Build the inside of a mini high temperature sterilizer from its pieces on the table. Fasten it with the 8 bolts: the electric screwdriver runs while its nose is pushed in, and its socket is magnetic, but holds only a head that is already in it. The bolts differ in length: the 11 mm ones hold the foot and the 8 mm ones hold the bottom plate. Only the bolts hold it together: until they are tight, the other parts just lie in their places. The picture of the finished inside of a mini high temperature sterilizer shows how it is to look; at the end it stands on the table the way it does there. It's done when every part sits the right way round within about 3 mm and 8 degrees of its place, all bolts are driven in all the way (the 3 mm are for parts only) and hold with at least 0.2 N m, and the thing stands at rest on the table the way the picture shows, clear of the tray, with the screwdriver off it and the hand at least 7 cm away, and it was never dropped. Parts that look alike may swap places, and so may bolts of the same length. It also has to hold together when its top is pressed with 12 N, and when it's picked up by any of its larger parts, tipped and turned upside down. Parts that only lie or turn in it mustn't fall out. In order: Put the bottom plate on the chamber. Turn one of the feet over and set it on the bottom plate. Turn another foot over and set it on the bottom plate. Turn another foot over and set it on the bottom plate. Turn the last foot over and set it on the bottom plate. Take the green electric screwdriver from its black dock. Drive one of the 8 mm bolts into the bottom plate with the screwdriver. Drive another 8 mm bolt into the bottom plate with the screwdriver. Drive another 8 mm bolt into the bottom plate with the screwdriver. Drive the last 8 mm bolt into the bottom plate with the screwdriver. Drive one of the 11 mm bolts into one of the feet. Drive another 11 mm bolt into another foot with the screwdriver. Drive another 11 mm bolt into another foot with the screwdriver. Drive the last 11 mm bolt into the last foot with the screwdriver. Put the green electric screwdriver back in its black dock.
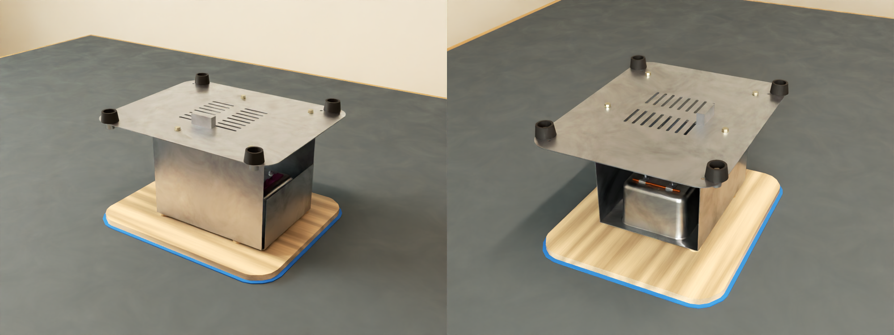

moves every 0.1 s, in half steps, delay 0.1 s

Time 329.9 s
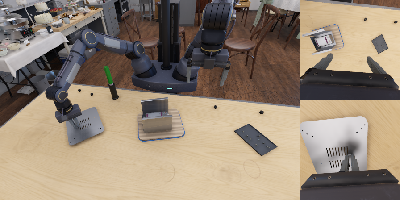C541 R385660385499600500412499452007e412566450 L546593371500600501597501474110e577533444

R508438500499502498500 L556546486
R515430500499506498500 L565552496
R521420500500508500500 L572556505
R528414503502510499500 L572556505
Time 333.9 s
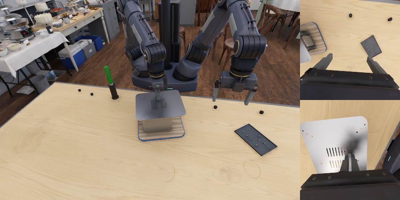C541 R499627394500600500492500600007e471536460 L573615368499600500597501475110e583535443

hold
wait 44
R499498502
R499504502
R499510502498502501500e494504493
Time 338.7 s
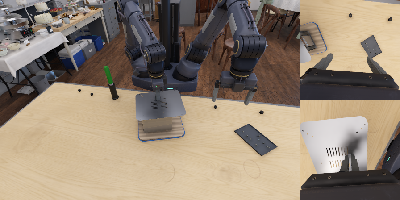C541 R499628394500600500492500600007e471536460 L573615368499600500597501475110e583535443

R498514501498502499500
R498518501
R498514501498500499500
R498510501
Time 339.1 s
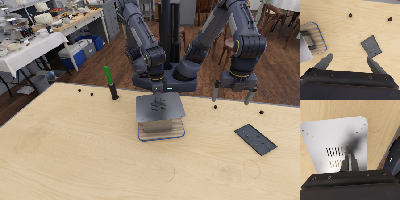C541 R499631394500600500493500600007e470537459 L573615368499600500597501475110e583535443

R499504502
R499504502
R499502502
hold
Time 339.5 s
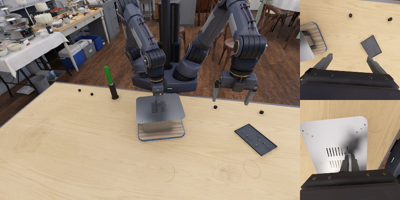C541 R499633394500600499493501600007e470537458 L573615368499600500597501475110e583535443

hold
hold
hold
hold
hold
hold
hold
hold
hold
hold
hold
hold
hold
hold
hold
hold
hold
hold
R499498502
hold
hold
hold
R498498501
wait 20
R498500501498500501514
R498500501498500501513
hold
hold
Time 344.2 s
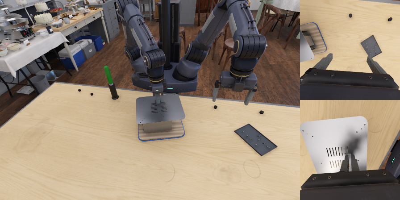C541 R499633394500600499493501600007e470537458 L573615368499600500597501475110e583535443

hold
hold
hold
hold
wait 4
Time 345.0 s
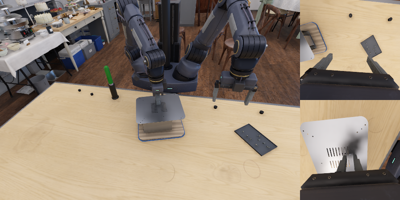C541 R499633394500600499493501600020e470537458 L573615368499600500597501475110e583535443

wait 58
R499494504 L500502506
R499488504 L500508515500500500460
R491478505500496500500 L501520527500500500460
R479468506500490500500 L505532542500500500460
R459460509500482500500 L509546554
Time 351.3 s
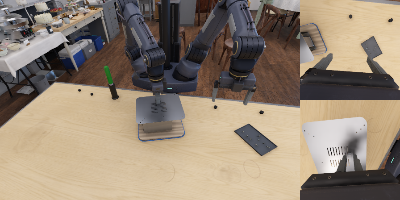C541 R498630394500600499491501600020e468536460 L573618371499600500597501475110e584534446

R441456512500472500500 L511554561
R425456514500464500500 L510560566500500500460
R414460518500458500500 L508560566500500500460
R410462519501456502500 L509562564500500500463
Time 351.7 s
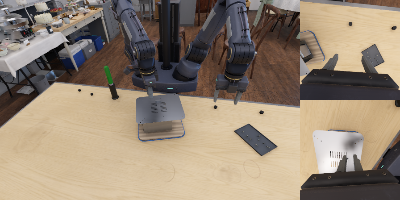C541 R485621396500600499470502595020e458533467 L575630384499600500597501475060e586532452

R412462518501456502500 L513564561
R411460514501456502500 L515568562
R410462511501454502500 L515568562
R409464502500456500500 L513562563
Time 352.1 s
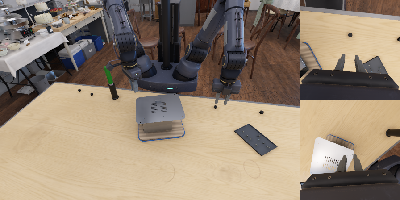C541 R467613399500600499441501581020e448531474 L578644396499600500597501475030e588532454

R410466496500456500500 L508550560
R408464496501456502500 L506536552
R413464499501460502500 L501520535
R412464506501460502500 L501510520
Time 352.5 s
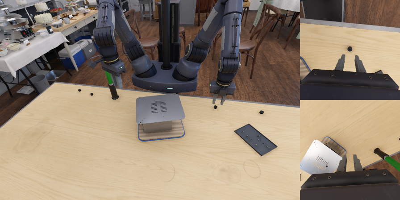C541 R446605399500600499417501556020e441532476 L580654408499600500597501475030e588532454

R419468516501460502500 L500502508
R431472527501464502500
R441474535500468500500
R458478535500476500500
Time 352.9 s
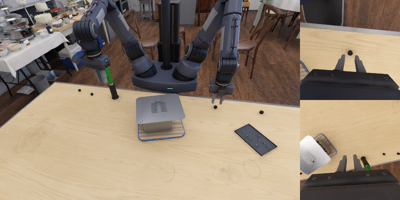C541 R433600402500600499407500536020e437532481 L580654409499600500597501475030e588532454

R472484526500484500500
R486492516501492502500
hold
hold
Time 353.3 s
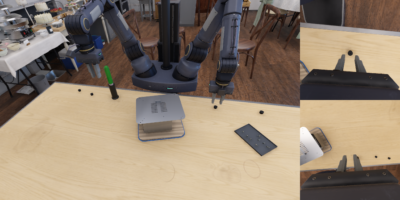C541 R427597407499600499403500525020e436531485 L580654409499600500597501475030e588532454

hold
hold
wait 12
L501506502
L501516504
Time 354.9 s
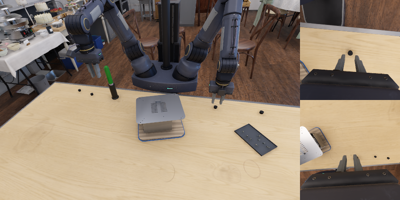C541 R427597407499600500403499526020e436531485 L580654409499600500597501475030e588532454

L501528504
L502532501
L500528500
L501520502
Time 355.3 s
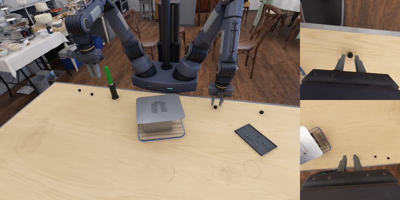C541 R427597407499600500403500526020e436531485 L580660409499600501597501475030e588534448

L501512502
L501506502
hold
hold
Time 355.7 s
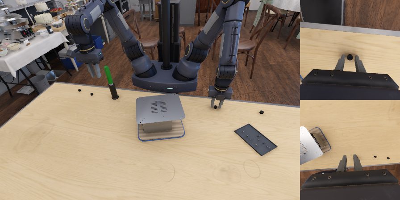C541 R427597407499600500403499526020e436531485 L580663409499600501597501475030e588535446

L501498502498500501483
hold
hold
hold
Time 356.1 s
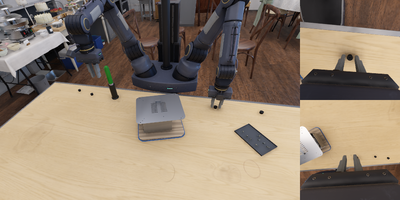C541 R427597407499600500403499526020e436531485 L580663409499600500597501475030e588535446

hold
hold
hold
L501500502500500500494
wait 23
R501498502500500500510
R504498499499500496500 L499492502
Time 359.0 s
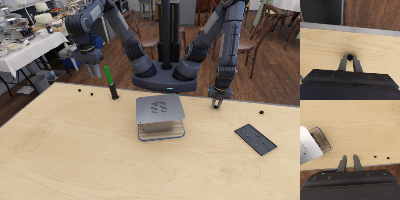C541 R427597407499600500403499526020e436531485 L580663409499600500597501475018e588535446

R511498495497500490500 L499484502
R519498486494500479500 L493470496501496504500
R530498479491500469500 L484454486505490509500
R540498479489500460500 L468440476507480519500
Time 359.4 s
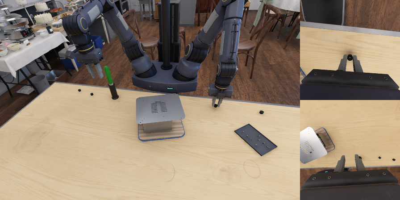C541 R432597403516599495405517525030e435532483 L578655407495600502598505480018e588534451

R552496484487500452500 L452430470509472526500
R560494492485500446500 L440424469513468532500
R567492502485500446500 L432422473517466533500
R572490513485500446500 L430422478520466534500
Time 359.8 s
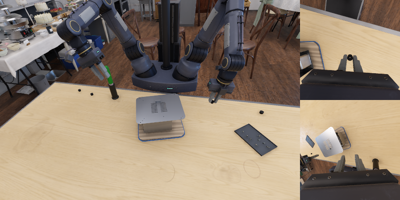C541 R443597401547587487416549523030e432533485 L567642401476597507597524501018e589532455

R578490520485500446500 L431422482522466533500
R576490520485500446500 L428430493524466533500
R576488520485498446500 L418442504526464534500
R571488518487498445500 L410456519530464535500
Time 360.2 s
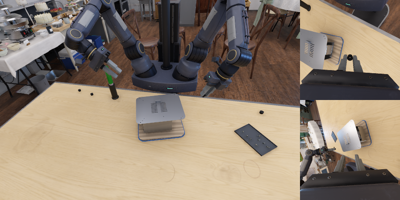C541 R459595405576562480440579515030e430533489 L552627399452586513585543529018e588532456

R566486515486500444500 L404466529537464535500
R561486510486500444500 L403470533541466536500
R558484507485500446500 L405468531543468536500
R559486502487500452500 L408456521545470535500
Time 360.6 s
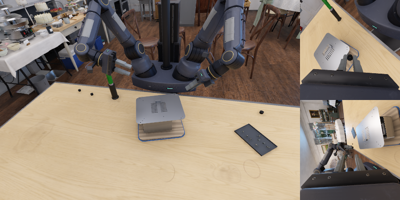C541 R472592407594526476475597507030e427535487 L532620405428566520562549561018e588533453

R559488502489500460500 L410444511547472535500
R554492500491500469500 L414436503549476534500
R549494497495500481500 L413432501551480534500
R536496496497500490500 L415430499553482533500
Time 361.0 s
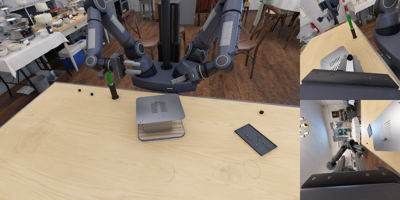C541 R483590406597502475498600500030e425538480 L514608406411539525539535585018e587534448

R525496499499500496500 L418430496553486533500
R513498501 L423432492550488532500
L431438492545492529500
L447450496535496521500
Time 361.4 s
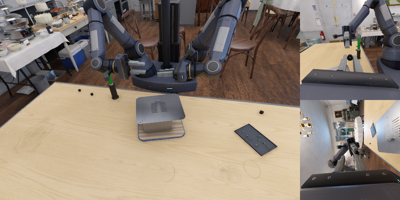C541 R487590406597500474500600500030e425538479 L498594404404510526527509596018e584537440

L466466497525498514500
L484480500513498509500
hold
hold
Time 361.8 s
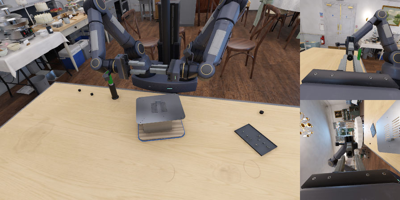C541 R487590406597500474500600500030e425538479 L493590403403500525525499597018e583538437

L501500502
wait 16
R502498501
R508498500
R516498498
R521500494
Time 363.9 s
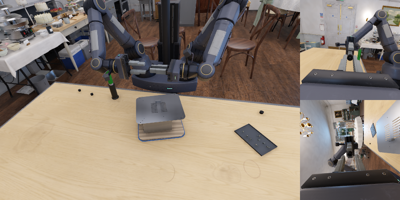C541 R488590405597500475500600500030e425538479 L493590403403500525525500597018e583538437

R521500494
R515498496
R512498497
R510498497
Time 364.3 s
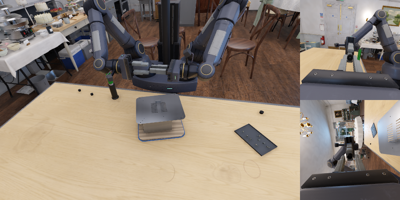C541 R491590404597500475500600500030e426538477 L493590403403500525525500597018e583538437

R510498499
R508498500
hold
hold
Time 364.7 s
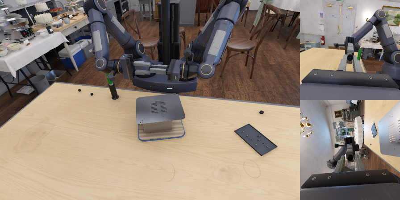C541 R493590403597500475500600500030e426538477 L493590403403500525525500597018e583538437

R501500502500500500482
hold
hold
hold
hold
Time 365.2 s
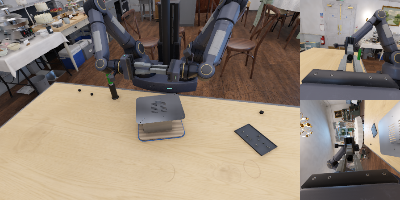C541 R493590403597500475500600500017e426538476 L493590403403500525525500597018e583538437

hold
R501498502500500500494
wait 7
L501498502500500500514
L501498502500500500512
hold
hold
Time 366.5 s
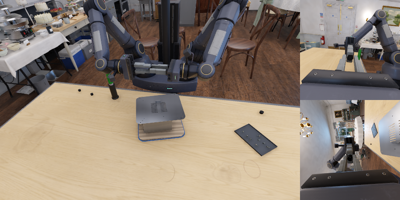C541 R493590403597500475500600500017e426538476 L493590403403500525525499597030e583538437

hold
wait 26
R495498504 L506500500
R487500506501500502500 L514500498
R479504508502500508500 L534504495495500497500
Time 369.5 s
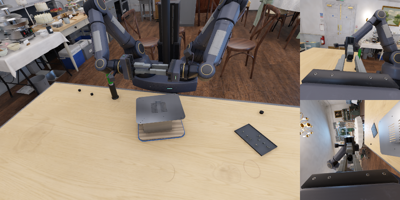C541 R492590404597501475500600500017e426538477 L494590403403500525525499597030e583538438

R475510509504500513500 L552510494488500493500
R477524506506500528500 L575522494478502487500
R481536505509500539500 L586534495470504483500
R486544502513500548500 L592542495466504480500
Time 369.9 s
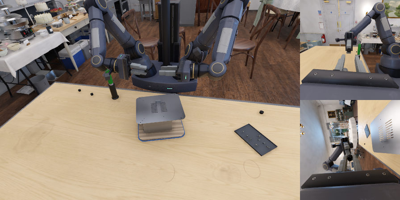C541 R487595405595518475482598504017e427536481 L508594401404511525527511596030e586536442

R485552498515500556500 L596548494463506477500
R486552494515500560500 L596548496462508475500
R483548492515500560500 L595550499462510475500
R481546493515500560500 L599550499460512476500
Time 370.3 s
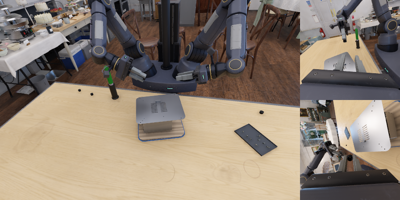C541 R484605403580557479445582514017e432533484 L528604400409533524534531589030e589535447

R480546495514500558500 L601548499462514475500
R481546499514502558500 L601548497464516475500
R480544503516502558500 L596548496464518475500
R481544507516500558500 L596548496464520475500
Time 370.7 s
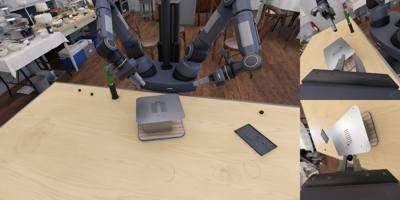C541 R480615403549586487417551522017e438532481 L548614399419554522550546574030e591535449

R479544508516500558500 L601546497466520474500
R482540509513500555500 L601546497468522474500
R484536509511500549500 L598544496470522473500
R486532508509500539500 L600546495470524473500
